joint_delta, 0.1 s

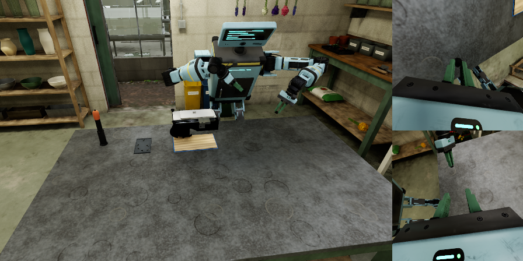R joints 118 46 -67 111 -63 66 -27, 464 -66 1079, -1 75 -66, 100 3 1, 37. L joints 132 66 -108 122 -72 60 20, 428 215 898, 0 -45 -89, -50 -77 39, 14. Torso joints 370. Base. Camera 1706 -428 1593, -84 7 -54, 8 100 0

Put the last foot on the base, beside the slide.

R412522557523552395441500 L482501547498591435521496 B500500500
